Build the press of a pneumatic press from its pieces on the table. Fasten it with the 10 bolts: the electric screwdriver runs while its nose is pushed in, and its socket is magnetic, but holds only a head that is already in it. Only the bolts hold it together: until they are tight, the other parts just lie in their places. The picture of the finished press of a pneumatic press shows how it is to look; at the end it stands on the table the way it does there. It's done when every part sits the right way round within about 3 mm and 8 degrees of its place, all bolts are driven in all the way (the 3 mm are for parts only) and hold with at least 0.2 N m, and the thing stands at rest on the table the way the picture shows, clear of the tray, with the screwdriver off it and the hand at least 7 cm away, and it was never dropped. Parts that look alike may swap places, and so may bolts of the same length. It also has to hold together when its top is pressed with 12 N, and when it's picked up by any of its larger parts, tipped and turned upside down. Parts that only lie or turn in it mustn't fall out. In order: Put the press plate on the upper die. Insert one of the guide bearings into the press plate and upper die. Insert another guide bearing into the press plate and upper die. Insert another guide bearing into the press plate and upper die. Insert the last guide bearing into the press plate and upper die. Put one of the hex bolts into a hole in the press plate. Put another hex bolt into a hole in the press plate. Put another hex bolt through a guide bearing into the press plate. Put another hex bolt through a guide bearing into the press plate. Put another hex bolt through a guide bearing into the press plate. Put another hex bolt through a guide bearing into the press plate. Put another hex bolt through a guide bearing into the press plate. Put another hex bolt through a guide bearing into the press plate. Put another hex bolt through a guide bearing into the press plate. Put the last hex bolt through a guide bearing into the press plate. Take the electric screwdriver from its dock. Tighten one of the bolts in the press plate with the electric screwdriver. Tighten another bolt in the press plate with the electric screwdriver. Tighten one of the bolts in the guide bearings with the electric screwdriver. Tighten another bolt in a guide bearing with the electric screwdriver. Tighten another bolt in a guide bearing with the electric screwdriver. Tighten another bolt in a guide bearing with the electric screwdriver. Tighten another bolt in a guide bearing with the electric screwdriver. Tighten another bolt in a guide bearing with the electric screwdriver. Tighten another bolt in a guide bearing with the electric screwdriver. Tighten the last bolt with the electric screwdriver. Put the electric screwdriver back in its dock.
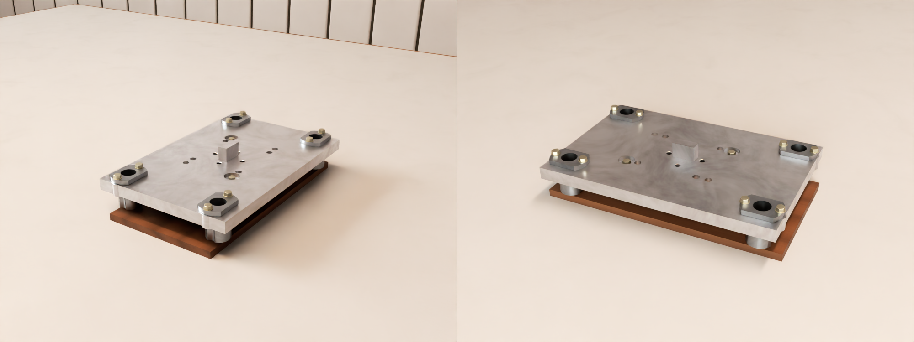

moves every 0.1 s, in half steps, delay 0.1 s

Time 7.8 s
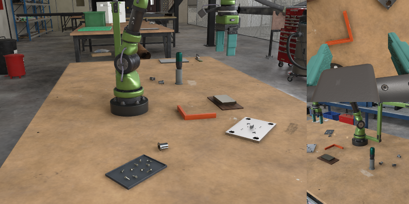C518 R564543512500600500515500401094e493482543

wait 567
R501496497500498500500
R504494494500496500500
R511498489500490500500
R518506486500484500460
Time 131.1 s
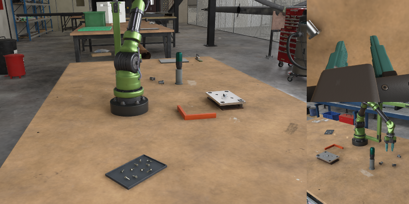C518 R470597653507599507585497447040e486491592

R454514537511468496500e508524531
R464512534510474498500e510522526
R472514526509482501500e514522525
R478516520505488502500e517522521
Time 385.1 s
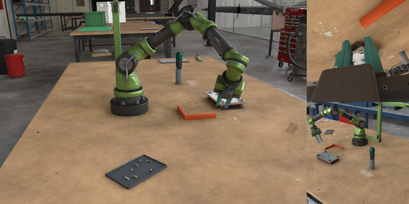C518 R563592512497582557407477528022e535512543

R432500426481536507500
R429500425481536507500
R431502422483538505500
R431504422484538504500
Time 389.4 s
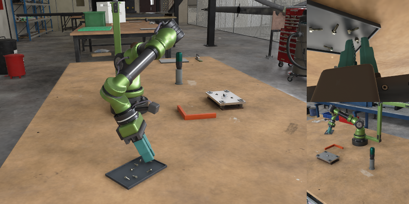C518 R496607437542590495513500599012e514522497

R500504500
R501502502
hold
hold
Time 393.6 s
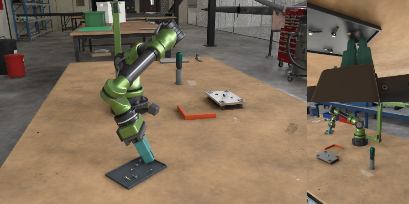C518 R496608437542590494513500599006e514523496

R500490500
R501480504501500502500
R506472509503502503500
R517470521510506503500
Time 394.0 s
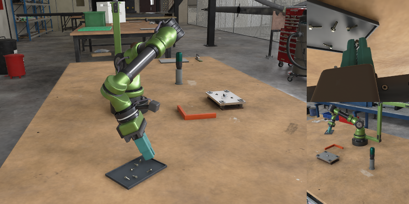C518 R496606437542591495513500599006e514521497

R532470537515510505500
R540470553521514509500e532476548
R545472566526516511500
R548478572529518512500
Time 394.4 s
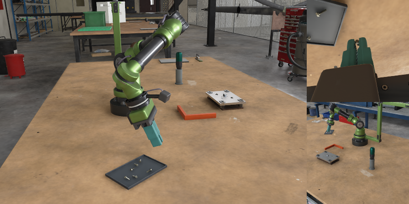C518 R503598447537593503522488597006e518516505

R550486573529520512500
R552490572529520512500
R554492571527518515500
R556494571526518516500e524492551
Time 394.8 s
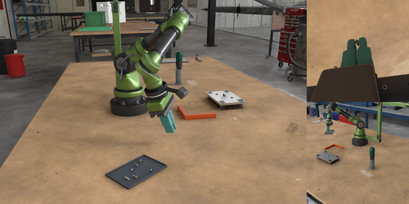C518 R514595463529594518538472588006e524511517

R556494571526520516500
R554494571526520516500
R553492574526518518500
R553492574524518518500
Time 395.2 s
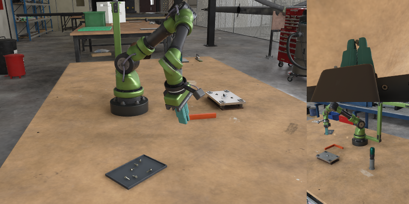C518 R526594479521592532554462575006e528509529

R552492572523518519500
R552492572523518519500
R551496570523518521500
R550500568523518521500
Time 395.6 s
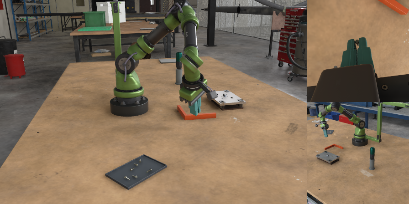C518 R538592495513588545569460560006e529506537

R550500568521516522500e507504519
R550498568521516522500
R551496570522516524500
R553498569520516524500
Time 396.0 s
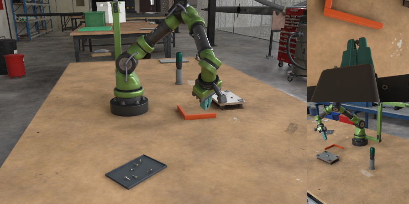C518 R549592510505581558583464544006e530506542

R553502569518516525500
R551504570518516525500
R551504570519514527500
R550506566518514525500
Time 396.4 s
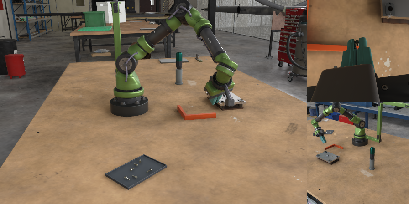C518 R560592526497572569593476529006e531507543

R544508562516512524500
R539510556515510522500
R535510546512508519500
R530510538510508513500
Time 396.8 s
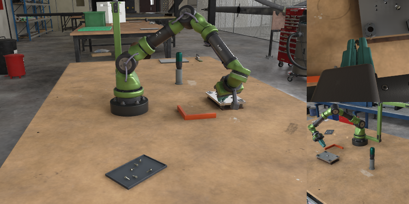C518 R570594539490562578598490520006e534511542

R524510529507506512500
R516512519506504509500
R510514513504502505500
R507512506
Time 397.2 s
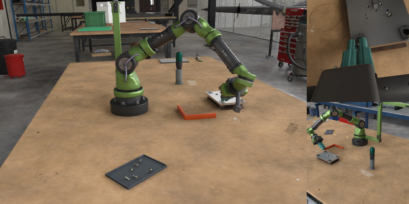C518 R574596545488557581599498516006e537515542

R503510501
hold
hold
hold
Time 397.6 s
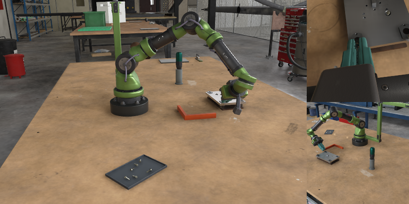C518 R575598545488557581599498516006e538517541

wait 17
R500502500
R499504498
R500506500
hold
R501502502
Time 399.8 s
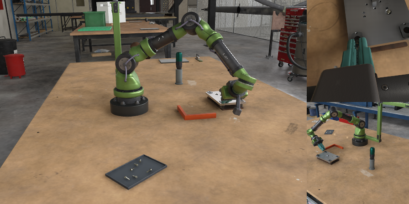C518 R575599545488557581599498516006e538518541

R500502500
R498502501
R498502501
hold
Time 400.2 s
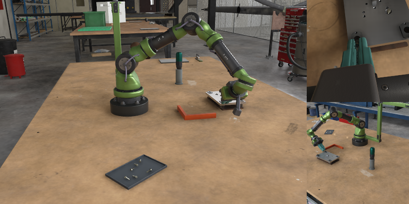C518 R575599546488557581599498516006e538518541

R499502498
hold
R501500497
hold
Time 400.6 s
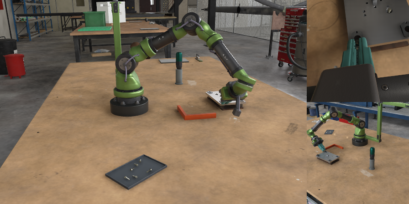C518 R574600545488557581599498516006e538518541

R500502500
hold
R501504502
hold
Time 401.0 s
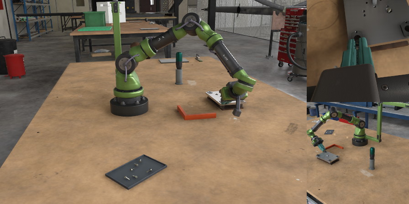C518 R575600545488557581599498516006e538518541

R501502502
R500502500
R500502500
R500502500e504504505
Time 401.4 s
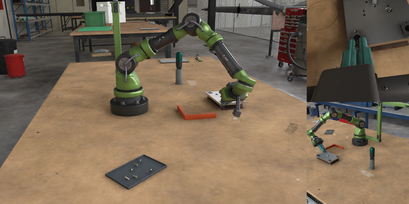C518 R575600545488557581599498516006e539518541

R500502500
R498502501
hold
R500500500
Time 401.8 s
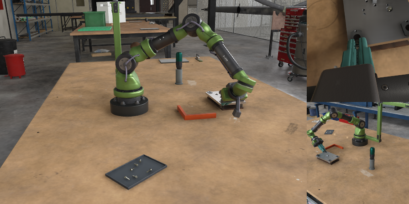C518 R574601545488557581599498516006e539519542

hold
hold
R500500500500500500506
hold
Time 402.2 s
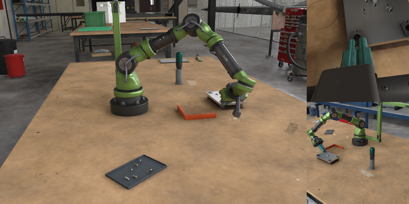C518 R575601545488557581599498516006e539519542

hold
hold
hold
hold
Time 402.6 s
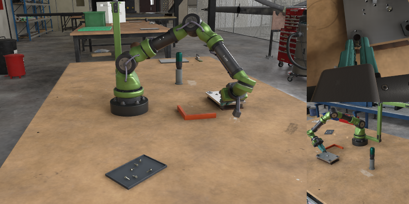C518 R575601545488557581599498516012e539519542

hold
hold
hold
hold
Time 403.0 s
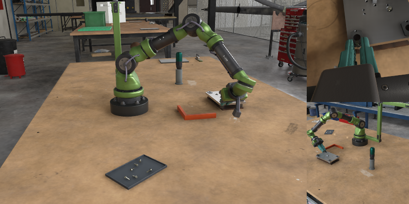C518 R575601545488557581599498516012e539519542

hold
hold
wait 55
R500496500
R500490500
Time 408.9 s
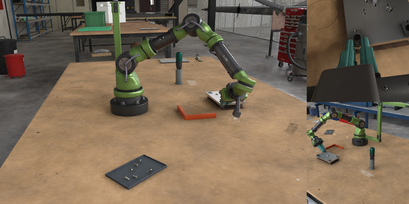C518 R575601545488557581599498516012e539519542

R496484495
R491476488498502501500
R481474473494502502510
R467478455490504506500
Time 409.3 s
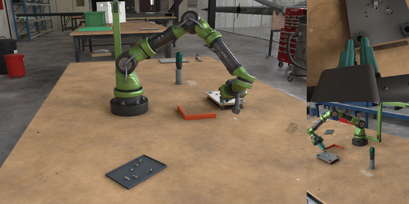C518 R573596544489558581599498515012e537516542

R455482440486506508500
R444486429481508507500
R438490424481508507500
R435492422481508507500
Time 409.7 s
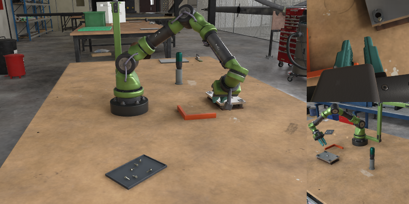C518 R563593530490567574599505509022e534511541

R434494421480510508500e492490497
R434496421480510508500
R432500421480510508500
R432504421481510505500
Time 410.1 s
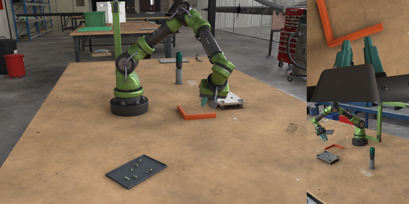C518 R550592514491575565599510502022e531508539

R436504420481510505500
R441500420479510506500
R442500418479512506500
R439502416481512505500e503518469
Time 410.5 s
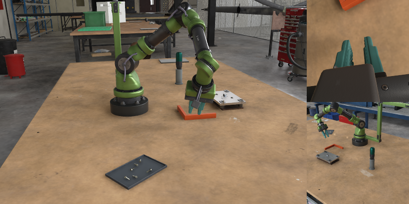C518 R535592494493585552598514490022e531509534

R438504415481512505500
R441506416480512504500
R440508418480512504500
R438512419480514504500
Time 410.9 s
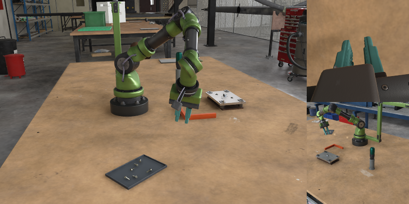C518 R521593476495591540597515479022e530513526

R438514419480514504500
R441512420479512502500
R441510422481512501500
R441510420481514501500
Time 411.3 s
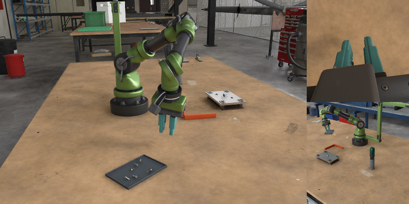C518 R508596458496596527594513467022e528517516

R438510419481514501500
R434508421480514499500e474526450
R436510424480514499500
R442514428483512500500
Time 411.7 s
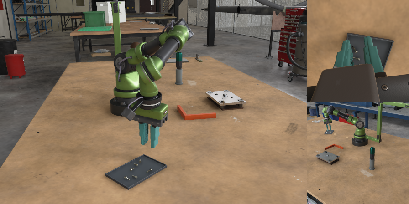C518 R494598440498599514589508456022e522522504

R454518437485510500500
R465520449487508499500
R474520461489506500500
R479518469491506499500
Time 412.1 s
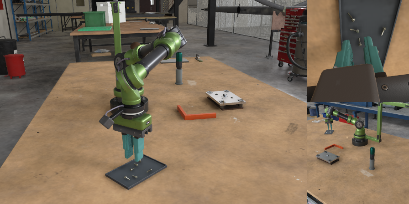C518 R484602427499600504586503449022e516527495

R485518478
R490518487497502499500
R497516493497502499500
R500512496
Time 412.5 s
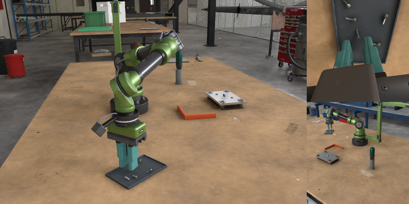C518 R481605423500600501585500447022e513531492

hold
R500502500
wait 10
R500500500500500500494
R500502500
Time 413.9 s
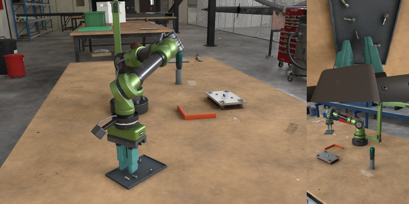C518 R481607423500600500584500446022e513532491

R500504500
R502506499500498500494
R502506499500498500496
R500506500
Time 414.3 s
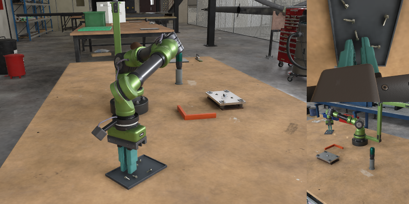C518 R481608423500600500585500447012e513532491

R500508500
hold
R500504500
R500504500
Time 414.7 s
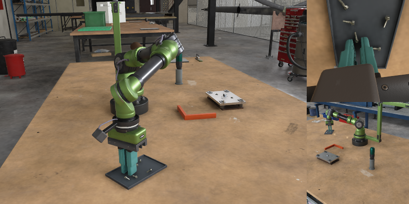C518 R482609423500600500585500447012e513533491

hold
hold
R501500502500500500496
hold
R500500500
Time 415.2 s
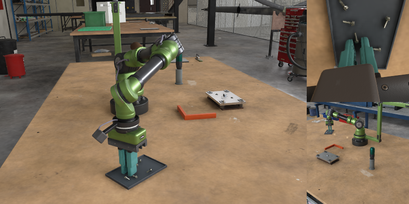C518 R482609423500600500585500447012e513533491

R500500500500500500497
hold
hold
hold
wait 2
